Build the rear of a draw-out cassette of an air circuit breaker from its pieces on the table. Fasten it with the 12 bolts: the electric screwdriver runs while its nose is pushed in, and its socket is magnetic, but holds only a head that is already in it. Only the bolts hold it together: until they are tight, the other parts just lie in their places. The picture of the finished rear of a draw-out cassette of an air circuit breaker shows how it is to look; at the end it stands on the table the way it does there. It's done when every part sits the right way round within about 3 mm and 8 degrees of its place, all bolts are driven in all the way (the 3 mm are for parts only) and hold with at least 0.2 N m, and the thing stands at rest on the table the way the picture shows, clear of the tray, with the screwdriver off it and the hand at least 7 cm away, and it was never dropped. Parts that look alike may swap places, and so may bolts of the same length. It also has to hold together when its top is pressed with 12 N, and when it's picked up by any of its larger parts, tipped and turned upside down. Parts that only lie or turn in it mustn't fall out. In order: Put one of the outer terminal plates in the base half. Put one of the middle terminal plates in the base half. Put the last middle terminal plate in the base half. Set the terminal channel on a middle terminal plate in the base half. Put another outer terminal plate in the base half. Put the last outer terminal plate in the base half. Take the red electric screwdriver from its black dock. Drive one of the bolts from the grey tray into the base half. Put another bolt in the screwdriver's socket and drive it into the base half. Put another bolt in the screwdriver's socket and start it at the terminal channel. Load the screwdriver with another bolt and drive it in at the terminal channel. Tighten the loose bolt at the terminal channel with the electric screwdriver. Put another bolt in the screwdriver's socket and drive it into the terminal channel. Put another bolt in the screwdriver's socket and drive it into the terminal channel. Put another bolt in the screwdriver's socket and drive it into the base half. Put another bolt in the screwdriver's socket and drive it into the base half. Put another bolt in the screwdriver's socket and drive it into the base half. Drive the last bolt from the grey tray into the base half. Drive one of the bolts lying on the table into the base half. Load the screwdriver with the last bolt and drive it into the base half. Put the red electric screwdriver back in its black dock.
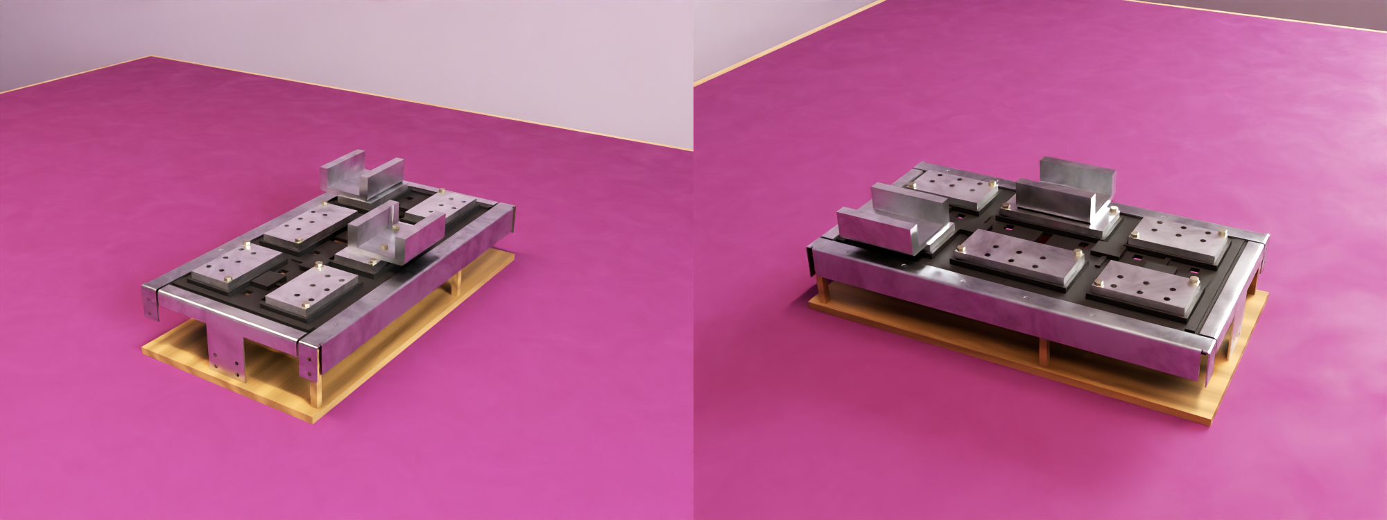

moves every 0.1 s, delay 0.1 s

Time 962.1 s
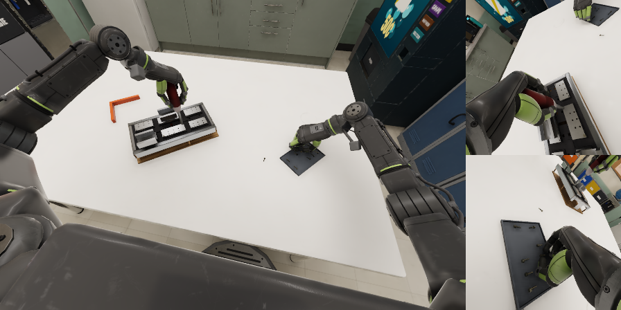C556 R562642349492600502401492510003t518534605i518560607m506544573r490540565l479539558e593595276 L449599369495600499416496446022t523474624i524437625m505437624r490457556l478458551e386565300 E512556

Rm500500497r500500497l501501498 Lt490473491
R500501499t500502500i500498500m500500497l501501498
Rm500500497r500500497l501501498 Lt490472490m501512495
R500501499t499494504i499504503m500499504r500500505l500499504 Li498513495
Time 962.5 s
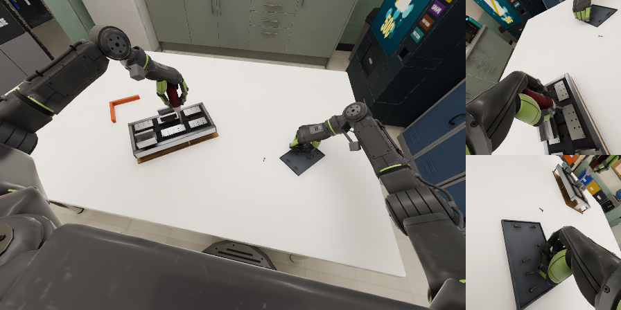C556 R561643349492600502401492510000t518539603i519556605m507544569r490540561l479540555e593595276 L449599369496600499416496446023t520475624i524438625m505436625r490456556l478458551e386566300 E512556

R499502499t499493504m500499504l500499505 Lt490472490i498513496
R500499500t499492504i499505503 Lm500512495
Rt499492504i499504502m500500502
Rt499493504i499503502 Lt491472490i498512496
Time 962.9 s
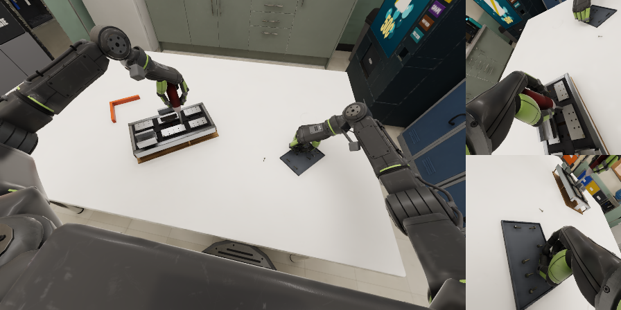C556 R561643349492600502401491510000t518537605i518559607m507543572r490540566l479539559e593595276 L450599369496600499416496446024t518476624i524438625m506436625r490456556l478458551e386566301 E512556

Rm500501502
R501502499 Lt490472490
Rt500498501i500498499
Rt501502499i501495498m500500499r500500498l500500499
